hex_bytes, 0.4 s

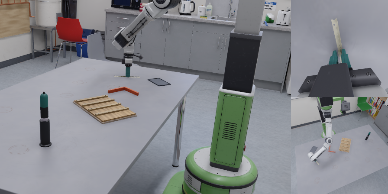R -81 664 2283, 1 100 1, -9 -1 100, 16. Base. Camera 682, 2 34 94, 100 -7 0

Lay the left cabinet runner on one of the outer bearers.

7FF80080380A8077FEED4800800800
